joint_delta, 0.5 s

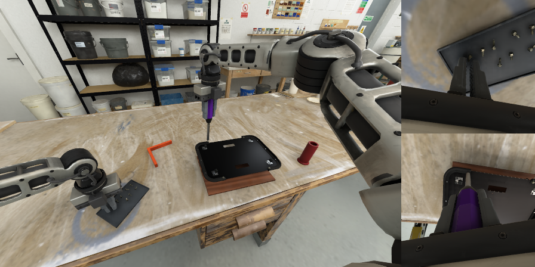R joints 113 26 -118 57 -63 87 10, 576 -231 231, 0 0 -100, 26 -96 0, 29. L joints 82 40 -101 97 -99 75 69, 446 171 21, 0 0 -100, 16 -99 0, 7. Torso joints 355. Base. Head -20 35. Camera 123 -30 485, 77 -28 -57, -34 -94 0

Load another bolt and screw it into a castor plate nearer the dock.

R493502499503497491502472 L495496491495495488504493 B500500500 E500500
